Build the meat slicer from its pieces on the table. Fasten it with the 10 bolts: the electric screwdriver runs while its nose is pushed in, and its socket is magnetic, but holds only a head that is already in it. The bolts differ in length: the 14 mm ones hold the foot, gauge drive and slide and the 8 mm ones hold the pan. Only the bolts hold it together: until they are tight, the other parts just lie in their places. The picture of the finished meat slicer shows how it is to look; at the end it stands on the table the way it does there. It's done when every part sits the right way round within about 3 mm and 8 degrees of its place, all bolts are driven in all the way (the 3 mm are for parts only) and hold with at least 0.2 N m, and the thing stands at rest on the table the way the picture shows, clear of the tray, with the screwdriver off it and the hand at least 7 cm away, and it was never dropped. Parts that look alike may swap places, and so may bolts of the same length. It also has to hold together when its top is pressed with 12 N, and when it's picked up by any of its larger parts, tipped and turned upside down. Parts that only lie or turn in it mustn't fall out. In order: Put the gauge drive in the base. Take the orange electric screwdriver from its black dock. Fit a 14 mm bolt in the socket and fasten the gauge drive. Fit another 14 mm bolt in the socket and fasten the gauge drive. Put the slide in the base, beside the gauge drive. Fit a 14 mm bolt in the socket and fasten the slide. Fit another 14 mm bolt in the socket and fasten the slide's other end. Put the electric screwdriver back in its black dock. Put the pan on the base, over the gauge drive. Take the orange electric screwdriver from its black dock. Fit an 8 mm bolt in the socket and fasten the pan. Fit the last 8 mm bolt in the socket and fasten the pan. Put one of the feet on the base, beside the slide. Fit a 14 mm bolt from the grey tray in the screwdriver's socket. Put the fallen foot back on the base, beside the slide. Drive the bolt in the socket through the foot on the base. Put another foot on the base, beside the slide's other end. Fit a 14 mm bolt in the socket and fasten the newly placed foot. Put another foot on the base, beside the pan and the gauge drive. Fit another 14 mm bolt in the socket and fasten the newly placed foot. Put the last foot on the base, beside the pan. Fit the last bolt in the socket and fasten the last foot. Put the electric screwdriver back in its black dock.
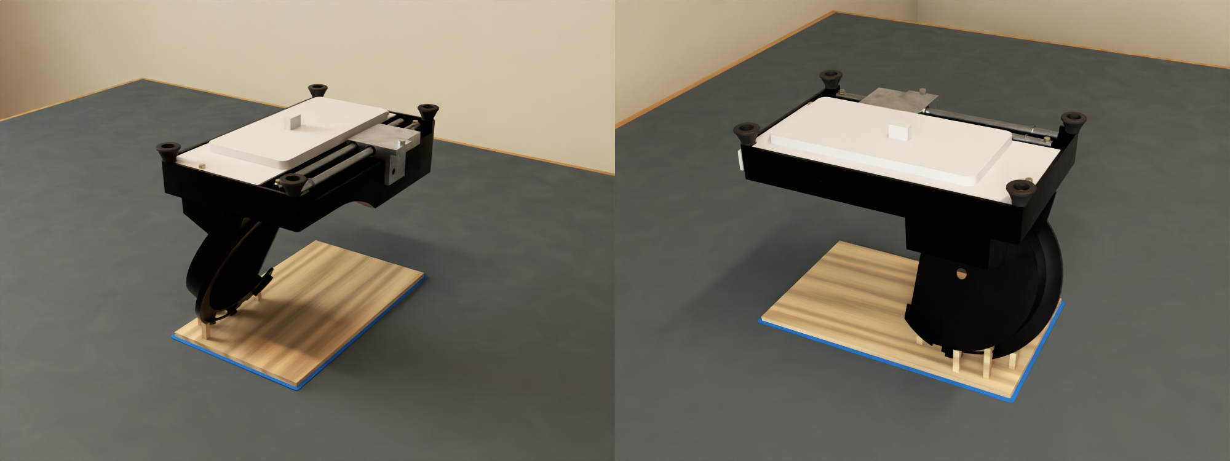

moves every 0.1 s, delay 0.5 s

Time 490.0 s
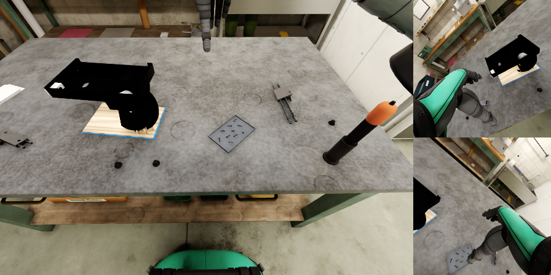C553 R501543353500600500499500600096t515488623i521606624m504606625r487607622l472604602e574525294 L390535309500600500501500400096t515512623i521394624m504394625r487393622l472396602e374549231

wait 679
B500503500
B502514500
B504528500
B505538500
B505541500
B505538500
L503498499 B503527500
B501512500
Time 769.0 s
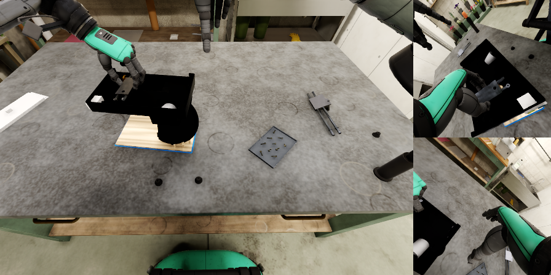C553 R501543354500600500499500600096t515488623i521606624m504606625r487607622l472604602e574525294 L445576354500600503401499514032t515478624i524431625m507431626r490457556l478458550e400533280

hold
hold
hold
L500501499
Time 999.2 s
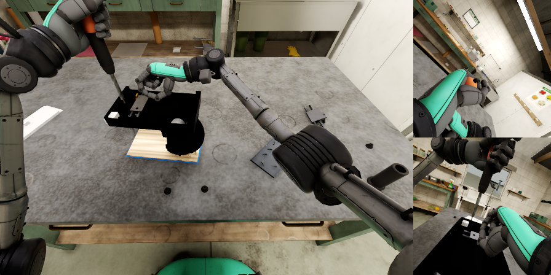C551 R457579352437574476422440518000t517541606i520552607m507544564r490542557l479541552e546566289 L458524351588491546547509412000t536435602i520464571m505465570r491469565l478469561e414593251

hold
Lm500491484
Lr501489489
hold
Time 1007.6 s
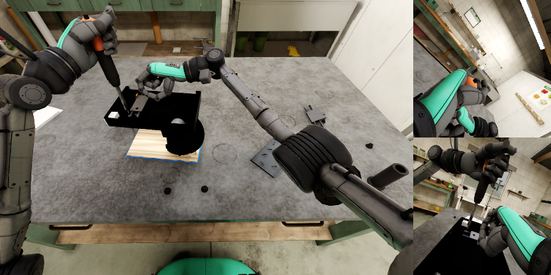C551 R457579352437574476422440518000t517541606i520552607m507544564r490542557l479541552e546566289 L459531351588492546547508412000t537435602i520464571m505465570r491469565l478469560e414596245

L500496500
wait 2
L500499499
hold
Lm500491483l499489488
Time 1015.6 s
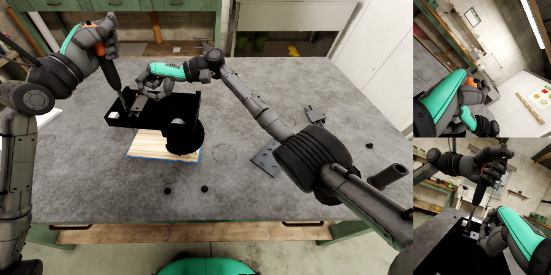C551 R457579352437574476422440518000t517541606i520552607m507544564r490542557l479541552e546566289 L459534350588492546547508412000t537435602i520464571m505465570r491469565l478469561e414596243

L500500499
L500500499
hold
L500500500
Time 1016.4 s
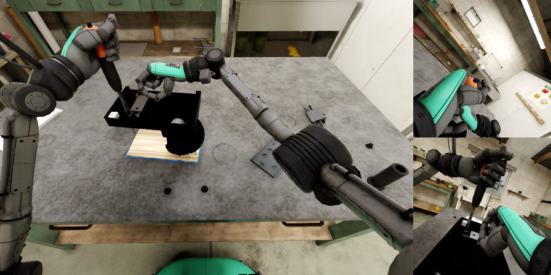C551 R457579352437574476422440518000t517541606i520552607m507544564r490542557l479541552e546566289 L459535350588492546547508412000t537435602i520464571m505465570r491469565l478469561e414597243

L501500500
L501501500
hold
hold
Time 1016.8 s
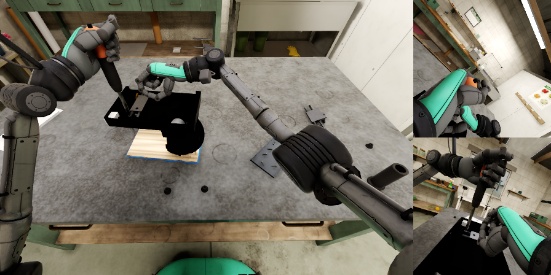C551 R457579352437574476422440518000t517541606i520552607m507544564r490542557l479541552e546566289 L459535350588492546547508412000t537435602i520464571m505465570r491469565l478469561e414597242

L500499499
Ll500489487
hold
hold
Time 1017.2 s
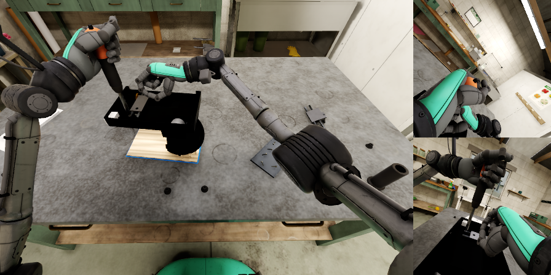C551 R457579352437574476422440518000t517541606i520552607m507544564r490542557l479541552e546566289 L459536350588492546547508412000t537435602i520464571m505465570r491469565l478469561e414597242

Le515505501
Lr500489489
hold
L500501500
hold
L500501500
hold
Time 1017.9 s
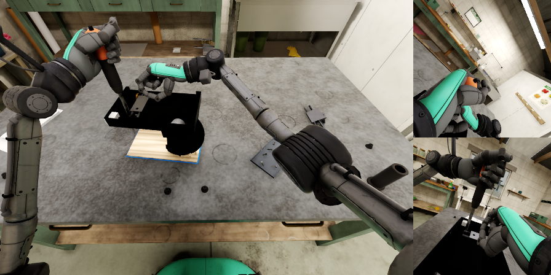C551 R457579352437574476422440518000t517541606i520552607m507544564r490542557l479541552e546566289 L459536350588491546547508412000t537435602i520464571m505465570r491469565l478469561e417598242

hold
hold
hold
hold
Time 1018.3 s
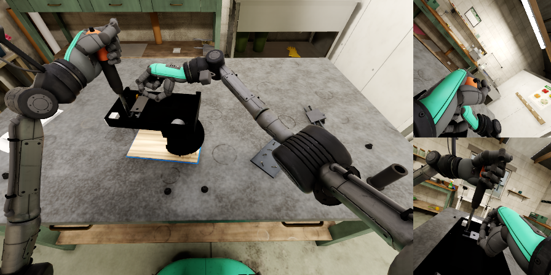C551 R457579352437574476422440518000t517541606i520552607m507544564r490542557l479541552e546566290 L459536350588492546547508412000t537435602i520464571m505465570r491469565l478469561e418598242

L500500500i502493484
Lm500491483l499489488
hold
L499500499
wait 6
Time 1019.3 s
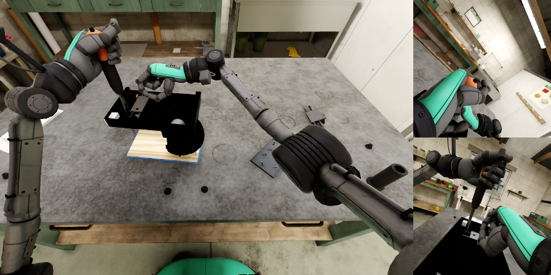C551 R457579352437574476422440518000t517541606i520552607m507544564r490542557l479541552e546566290 L459536350588492546547508412000t537435602i520464571m505465570r491469565l478469561e418598242

hold
hold
Lr500490488
hold
hold
Ll499490487
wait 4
Lm500491484
Lr501489489
hold
hold
hold
L500501500
L500502500
L499503500
L499503500
L499503500
L500503500
L499503500
L499504501
hold
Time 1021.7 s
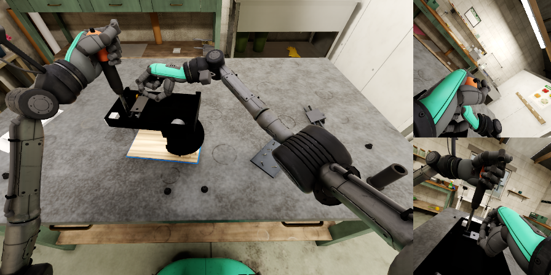C551 R457579352437574476422440518000t517541606i520552607m507544564r490542557l479541552e546566290 L459537350588492546547508412000t537435602i520464571m505465570r491469565l478469560e418598242

hold
hold
L499503500l500489488
L499504500
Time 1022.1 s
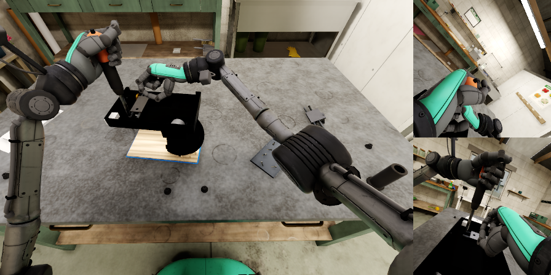C551 R457579352437574476422440518000t517541606i520552607m507544564r490542557l479541552e546566290 L459537350588492546547509412000t537435602i520464571m505465570r491469565l478469560e418599242

hold
hold
hold
L499504501
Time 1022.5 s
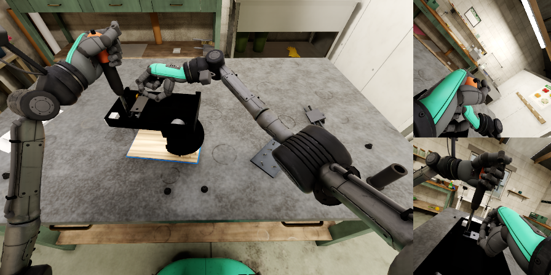C551 R457579352437574476422440518000t517541606i520552607m507544564r490542557l479541552e546566290 L459538350588492546547508412000t537435602i520464571m505465570r491469565l478469560e418599242

Lr500490489
hold
hold
hold
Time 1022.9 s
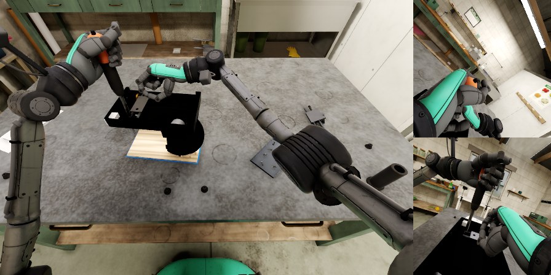C551 R457579352437574476422440518000t517541606i520552607m507544564r490542557l479541552e546566290 L459538350588492546547509412000t537435602i520464571m505465570r491469565l478469561e418599242

L499504501l499490487
hold
hold
hold
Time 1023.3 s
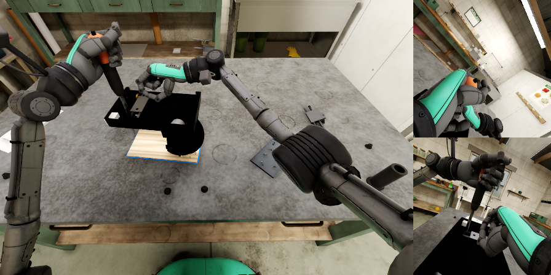C551 R457579352437574476422440518000t517541606i520552607m507544564r490542557l479541552e546566290 L459538350588492546547509412000t537435602i520464571m505465570r491469565l478469561e418599241

hold
hold
L499504500
hold
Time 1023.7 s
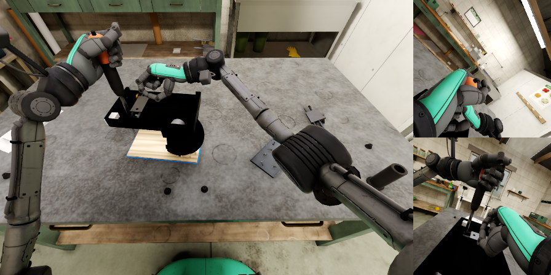C551 R457579352437574476422440518000t517541606i520552607m507544564r490542557l479541552e546566290 L459538350588492546547509412000t537435602i520464571m505465570r491469565l478469561e418599241

hold
hold
L499504501
hold
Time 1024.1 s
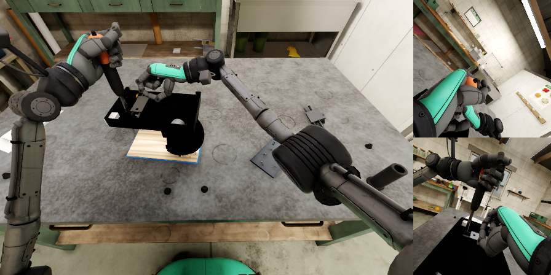C551 R457579352437574476422440518000t517541606i520552607m507544564r490542557l479541552e546566290 L459538350588492546547509412000t537435602i520464571m505465570r491469565l478469561e418599241

hold
hold
L499504501
hold
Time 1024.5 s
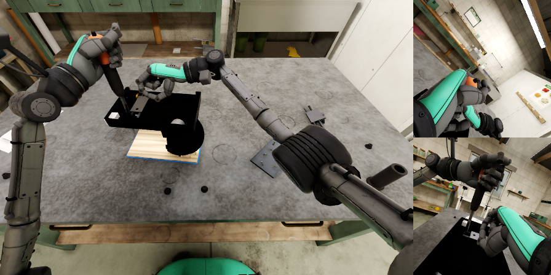C551 R457579352437574476422440518000t517541606i520552607m507544564r490542557l479541552e546566290 L459538350588492546547509412000t537435602i520464571m505465570r491469565l478469561e418599241

hold
hold
L499504501
hold
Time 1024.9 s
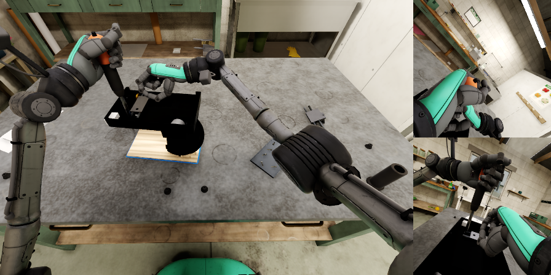C551 R457579352437574476422440518000t517541606i520552607m507544564r490542557l479541552e546566290 L459539350588492546547509412000t537435602i520464571m505465570r491469565l478469561e418599241

hold
hold
L499504500
Li501493483
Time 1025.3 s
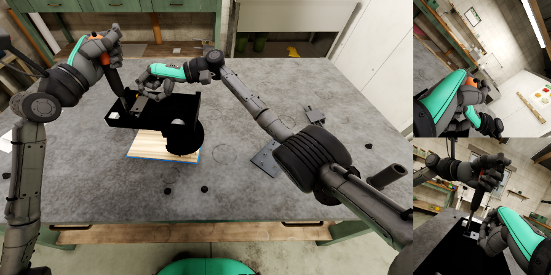C551 R457579352437574476422440518000t517541606i520552607m507544564r490542557l479541552e546566290 L459539350588492546547509412000t537435602i520464571m505465570r491469565l478469561e418599241

L499504501
hold
hold
hold
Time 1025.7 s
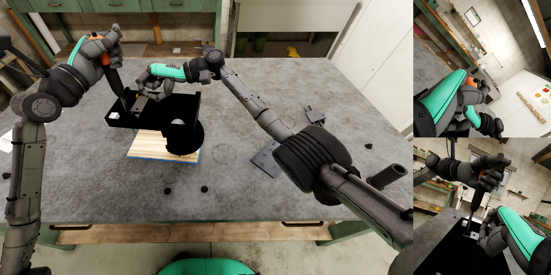C551 R457579352437574476422440518000t517541606i520552607m507544564r490542557l479541552e546566290 L459539350588493546547509412000t537435602i520464571m505465570r491469565l478469561e418599241

Lm501491483r500490488
Le513506499
hold
Li502492484
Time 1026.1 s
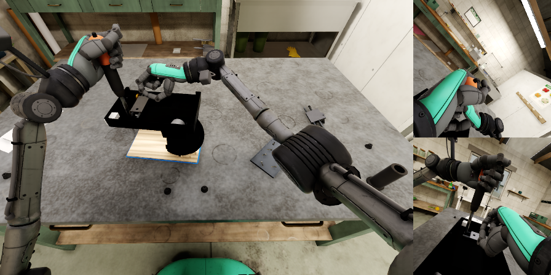C551 R457579352437574476422440518000t517541606i520552607m507544564r490542557l479541552e546566290 L459539350588492546547509412000t537435602i519464571m505465570r491469565l478469561e418599241

hold
hold
hold
Lm500491483
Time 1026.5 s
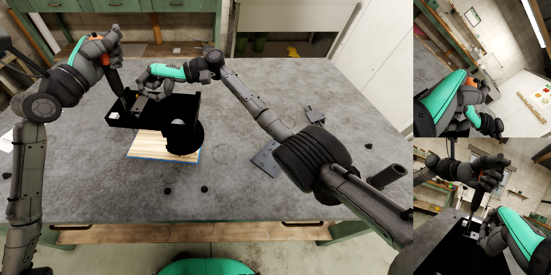C551 R457579352437574476422440518000t517541606i520552607m507544564r490542557l479541552e546566290 L459539350588492546547509412000t537435602i519465571m506465570r491469565l478469561e420600241

hold
hold
hold
L499503501
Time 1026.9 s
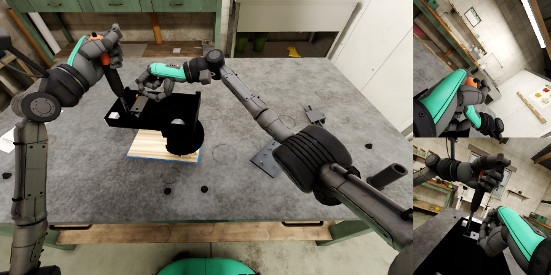C551 R457579352437574476422440518000t517541606i520552607m507544564r490542557l479541552e546566290 L459539350588493546547509412000t537435602i520465571m506465570r491469565l478469561e421600241

L499501501
L499496500
L499491500
L499485500
L500477499
L501478498i502492485
L501483499
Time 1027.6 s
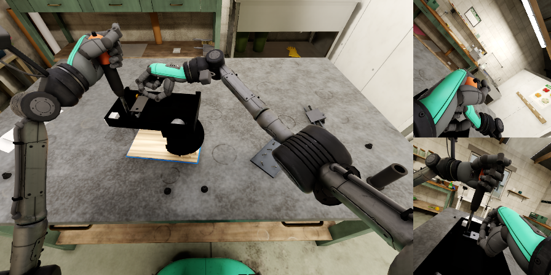C551 R457579352437574476422440518000t517541606i520552607m507544564r490542557l479541552e546566290 L459538350588493546547509412000t537435602i520465571m506465570r491469565l478469561e421600242

L500490500
Lr501489489
hold
hold
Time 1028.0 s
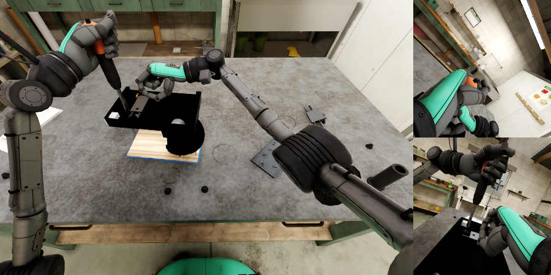C551 R457579352437574476422440518000t517541606i520552607m507544564r490542557l479541552e546566289 L459531350588492546547508412000t537435602i520464571m506465570r491469565l478469560e422598247

hold
hold
Ll500489487
hold
Li502492484
